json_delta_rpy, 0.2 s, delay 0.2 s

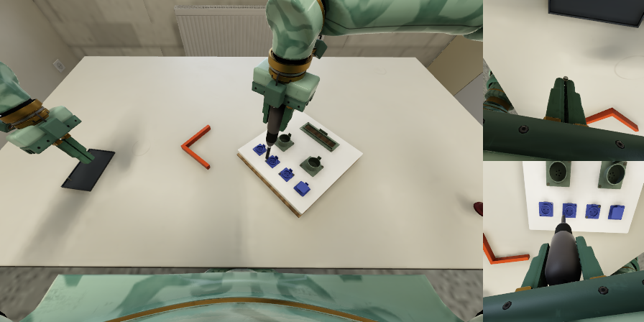R 469 -79 209, 0 0 -100, -57 -82 0, 34. L 423 408 122, -19 -29 -94, 96 -26 -11, 2. Base. Head 0 58. Camera 174 0 507, 53 0 -85, 0 -100 0

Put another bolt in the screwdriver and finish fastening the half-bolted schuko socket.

{"right": {"grip": 0.00}, "left": {"position": {"x": 4.8, "y": -29.6, "z": 1.1}, "rotation": {"roll": -9.1, "pitch": -6.1, "yaw": -16.2}, "grip": 0.00}}
